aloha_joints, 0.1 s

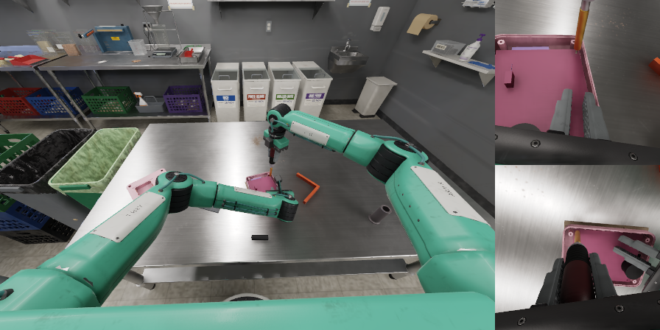R joints 77 25 -81 73 -102 90 108, 701 -139 178, -1 1 -100, -87 -50 0, 30. L joints 65 -4 -108 80 12 -81 -74, 606 -148 55, 81 0 -59, 0 -100 0, 14. Torso joints 674. Base. Camera 138 -4 707, 70 -2 -72, -3 -100 0
[1.139, -0.073, -1.878, 1.404, 0.207, -1.419, -1.292, 0.13, 1.345, 0.431, -1.412, 1.278, -1.783, 1.567, 1.877, 0.27, 0.674, 0.000, 0.000, 0.000]

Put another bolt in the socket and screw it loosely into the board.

[1.139, -0.073, -1.878, 1.404, 0.207, -1.419, -1.292, 0.13, 1.342, 0.432, -1.413, 1.278, -1.786, 1.563, 1.876, 0.09, 0.675, 0.000, 0.000, 0.000]
